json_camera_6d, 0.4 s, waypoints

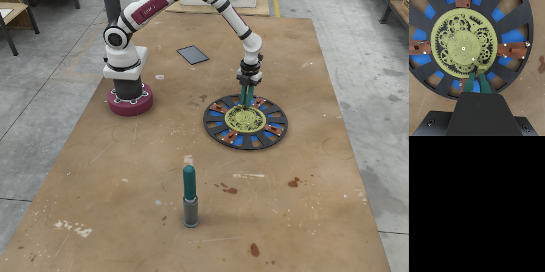R 158 -128 1251, 0 73 69, -81 -40 42, 12. Camera 1563, 0 -72 -69
{"arm": {"position": [0.158, -0.128, 1.251], "rotation": [-0.581, 0.559, -0.592, -0.814, -0.401, 0.420], "gripper": 0.012}}

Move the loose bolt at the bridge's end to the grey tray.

{"arm": {"position": [0.158, -0.128, 1.250], "rotation": [-0.581, 0.559, -0.592, -0.814, -0.401, 0.420], "gripper": 0.005}}
